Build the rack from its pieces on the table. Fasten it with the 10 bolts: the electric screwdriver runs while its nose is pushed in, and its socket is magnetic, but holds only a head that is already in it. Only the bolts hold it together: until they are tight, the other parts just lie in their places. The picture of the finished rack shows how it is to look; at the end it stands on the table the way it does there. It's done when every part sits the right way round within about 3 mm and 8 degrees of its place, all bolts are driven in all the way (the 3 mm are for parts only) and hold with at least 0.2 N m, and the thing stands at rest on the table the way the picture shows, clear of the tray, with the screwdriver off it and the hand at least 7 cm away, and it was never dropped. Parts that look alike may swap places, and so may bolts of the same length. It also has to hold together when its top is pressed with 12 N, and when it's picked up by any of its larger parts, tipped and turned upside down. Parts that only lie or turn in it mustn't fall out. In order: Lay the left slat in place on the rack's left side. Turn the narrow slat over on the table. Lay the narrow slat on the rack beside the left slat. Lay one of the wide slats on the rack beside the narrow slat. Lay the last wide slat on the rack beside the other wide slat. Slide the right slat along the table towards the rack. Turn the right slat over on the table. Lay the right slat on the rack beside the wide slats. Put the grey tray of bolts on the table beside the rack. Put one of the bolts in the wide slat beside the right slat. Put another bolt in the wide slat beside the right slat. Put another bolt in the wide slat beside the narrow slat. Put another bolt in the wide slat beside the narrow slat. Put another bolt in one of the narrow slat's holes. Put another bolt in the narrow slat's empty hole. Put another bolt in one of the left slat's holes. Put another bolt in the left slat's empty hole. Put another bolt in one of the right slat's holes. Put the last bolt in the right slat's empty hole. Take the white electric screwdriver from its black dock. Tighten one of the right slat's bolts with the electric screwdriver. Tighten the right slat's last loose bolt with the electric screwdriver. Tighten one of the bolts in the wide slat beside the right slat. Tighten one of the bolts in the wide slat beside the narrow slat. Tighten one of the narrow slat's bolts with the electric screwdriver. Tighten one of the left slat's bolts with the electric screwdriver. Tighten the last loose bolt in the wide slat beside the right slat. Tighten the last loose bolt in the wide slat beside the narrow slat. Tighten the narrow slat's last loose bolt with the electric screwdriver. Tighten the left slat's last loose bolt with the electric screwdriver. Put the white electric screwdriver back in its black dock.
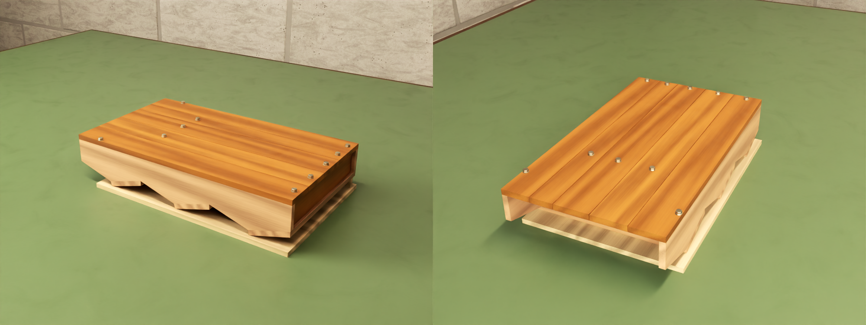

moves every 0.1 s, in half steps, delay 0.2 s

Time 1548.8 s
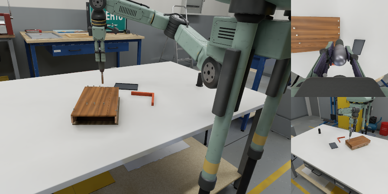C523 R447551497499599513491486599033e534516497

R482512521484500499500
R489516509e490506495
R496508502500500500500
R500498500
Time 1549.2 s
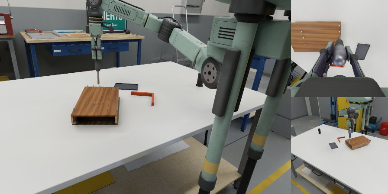C523 R442554501500600500491500600033e528520495

hold
hold
hold
hold
hold
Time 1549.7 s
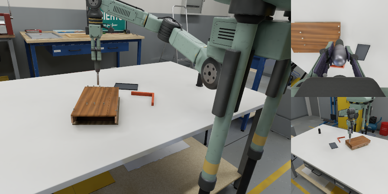C523 R442554502500600500491500600033e529519495

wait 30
R504500498
R508502499
R510504499
R508504499500500498500
R504504498
R502504500
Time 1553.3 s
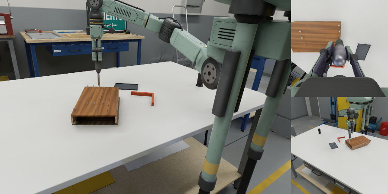C523 R444555501500600500491500600033e530520496

R502506500
R502508500
hold
R500508502
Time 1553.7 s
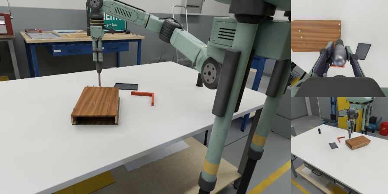C523 R444555501500600501491499600033e531520496

hold
R500506500
R500504500
R502502500498500500500
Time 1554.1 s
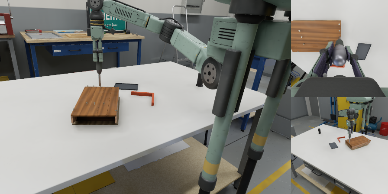C523 R444555501500600501491499600033e531520496

hold
hold
hold
hold
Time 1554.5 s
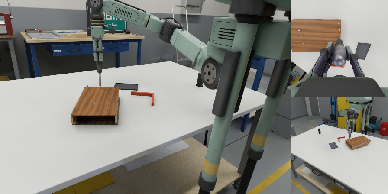C523 R445555501500600500491500600033e531520496

Re468592503
hold
hold
hold
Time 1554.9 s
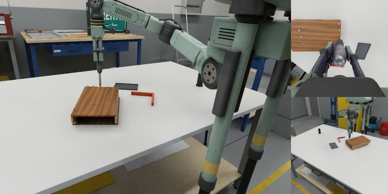C523 R444555501500600500491500600033e527532497

hold
hold
R500504500
hold
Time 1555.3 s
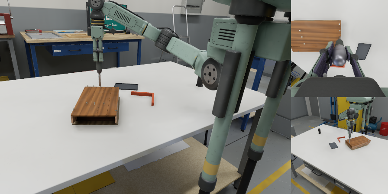C523 R445555501500600500491500600033e527531497

hold
hold
hold
hold
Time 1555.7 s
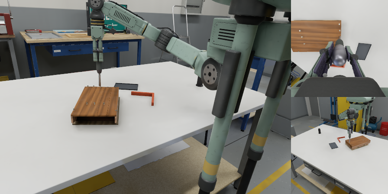C523 R445555501500600500491500600033e527531497

hold
hold
hold
hold
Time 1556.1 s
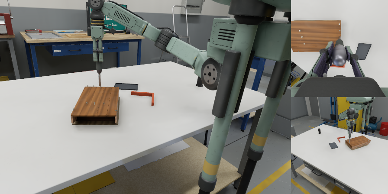C523 R445555501500600500491500600033e527531497

hold
hold
hold
hold
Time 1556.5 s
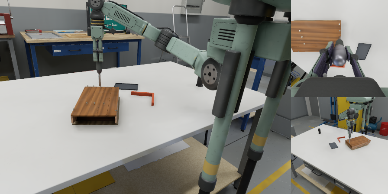C523 R445555501500600500491500600033e527531497

hold
hold
hold
hold
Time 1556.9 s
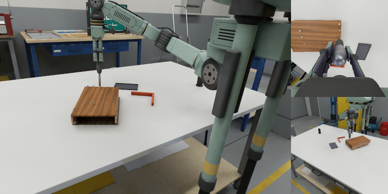C523 R445555501500600500491500600033e527531497

hold
hold
hold
hold
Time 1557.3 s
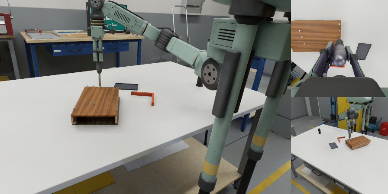C523 R445555501500600500491500600033e527531497

hold
hold
R502508500
R502512500
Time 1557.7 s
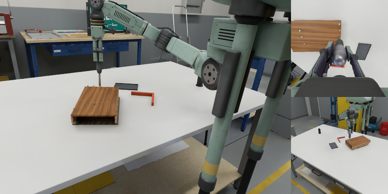C523 R445555501500600500491500600033e527531497

hold
hold
hold
hold
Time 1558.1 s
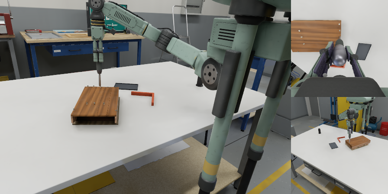C523 R445555501499600501491499600033e527532497

R498506500
R498504504
hold
R502504500
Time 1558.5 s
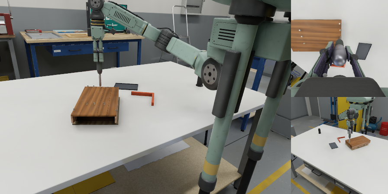C523 R445555501500600500491500600033e527532497

hold
hold
hold
hold
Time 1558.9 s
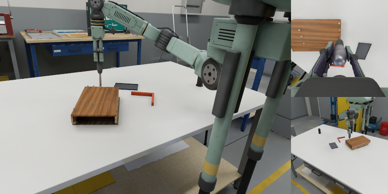C523 R445555501501600500491500600033e527532497

hold
hold
hold
hold
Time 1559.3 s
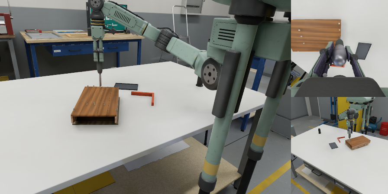C523 R445555501500600500491500600033e527532497

hold
hold
hold
hold
